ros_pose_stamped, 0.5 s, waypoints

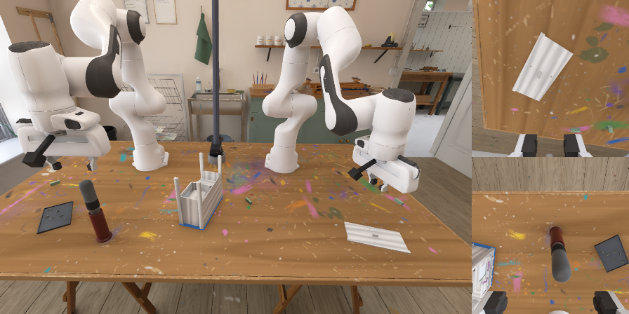R 607 -316 303, 0 0 -100, 0 -100 0, 80. L 529 555 209, -5 15 -99, -96 -26 1, 24. Camera 1107 108 591, -89 0 -45, -1 100 1
right_pose: {position: {x: 0.6067, y: -0.3156, z: 0.3034}, orientation: {x: -1.000, y: 0.000, z: 0.001, w: 0.000}}
right_gripper: {position: 0.0800}
left_pose: {position: {x: 0.5286, y: 0.5548, z: 0.2093}, orientation: {x: -0.793, y: 0.604, z: 0.065, w: 0.047}}
left_gripper: {position: 0.0243}

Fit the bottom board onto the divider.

left_pose: {position: {x: 0.5440, y: 0.5946, z: 0.0505}, orientation: {x: -0.592, y: 0.781, z: 0.122, w: 0.158}}
